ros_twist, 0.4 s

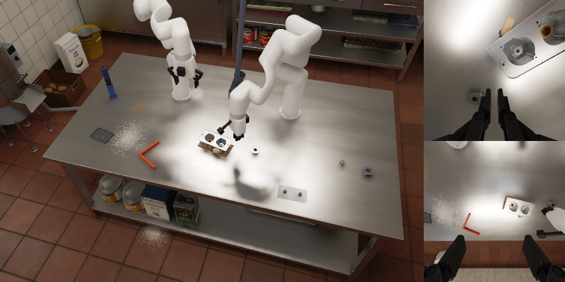R 358 -159 1124, 0 0 -100, 0 100 0, 89. L 410 102 878, 0 0 -100, -74 -68 0, 11. Camera 1519 353 2156, -62 -22 -76, -28 96 -4

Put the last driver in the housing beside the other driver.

right_twist: {linear: {x: 0.000, y: 0.000, z: 0.000}, angular: {x: 0.00, y: 0.00, z: 0.00}}
right_gripper: {position: 0.089}
left_twist: {linear: {x: -0.019, y: 0.243, z: 0.028}, angular: {x: 0.01, y: 0.00, z: -0.26}}
left_gripper: {position: 0.050}
